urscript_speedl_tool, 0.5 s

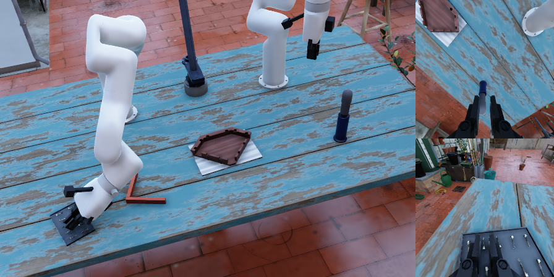R -498 1070 849, -75 51 -42, -49 0 87, 13. L 289 775 1269, 0 100 0, 43 0 90, 17. Camera 1113, -5 67 74, 100 7 0

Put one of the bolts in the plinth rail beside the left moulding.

speedl(in_tool([-0.012, -0.001, 0.016, 0.10, -0.02, -0.05]), a=5) # right
rq_move(216) # right
speedl(in_tool([0.000, 0.000, 0.000, 0.00, 0.00, 0.00]), a=5) # left
rq_move(205) # left
